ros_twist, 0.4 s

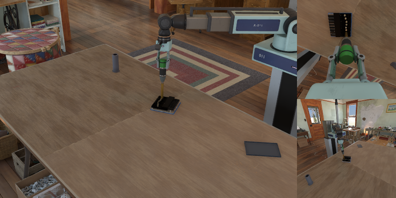R 573 -378 210, 9 7 -99, 50 -86 -1, 35. Base. Camera 1782 923 1040, -56 -66 -50, -76 65 -1

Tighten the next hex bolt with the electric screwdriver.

twist: {linear: {x: 0.017, y: 0.016, z: 0.002}, angular: {x: -0.06, y: 0.11, z: 0.00}}
gripper: {position: 0.020}
cmd_vel: {linear: {x: 0.000, y: 0.000}, angular: {z: 0.000}}
